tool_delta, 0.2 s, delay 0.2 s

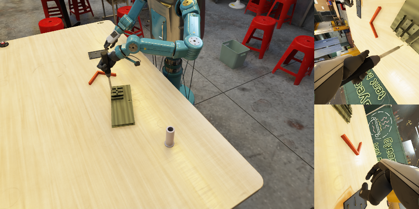R -331 743 1291, -42 89 19, -58 -10 -81, 4, tips 18 33 107, 18 60 108, 7 44 74. L -277 604 813, -56 52 -64, 68 -17 -72, 0, tips 65 -96 79, 21 -36 79, 5 -34 70. Base. Camera 833, 0 71 71, 100 -1 0

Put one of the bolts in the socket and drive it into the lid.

R450490538509521526499t500500500i500500500m500500500 L517499510502498500500t500501501i501500493m500497492 B500500500
